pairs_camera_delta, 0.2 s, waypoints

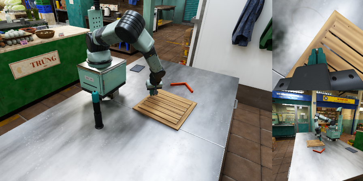R 108 18 1093, -6 58 81, 99 -10 14, 6. Camera 649, 2 -85 -53

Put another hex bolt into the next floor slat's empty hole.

position x=+0 y=+7 z=+4 rotation rx=-0.1 ry=+0.0 rz=-0.1 grip=-6
